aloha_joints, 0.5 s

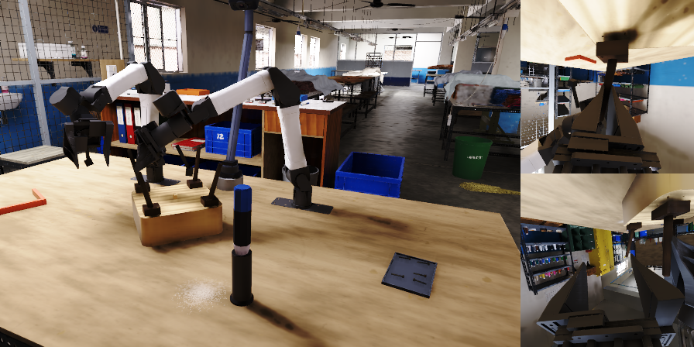R joints -3 -7 118 22 38 -41, 431 -202 935, 49 77 -42, -86 50 -9, 74. L joints 54 11 104 7 87 -10, 353 -109 913, 46 -72 -52, 88 46 13, 11. Camera 1135 604 1220, -88 -37 -30, -39 92 2
[0.949, 0.188, 1.810, 0.123, 1.524, -0.183, 0.15, -0.050, -0.117, 2.051, 0.380, 0.661, -0.723, 0.99]

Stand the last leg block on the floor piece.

[0.952, 0.188, 1.839, 0.094, 1.525, -0.183, 0.02, -0.050, -0.117, 2.051, 0.380, 0.661, -0.723, 0.99]
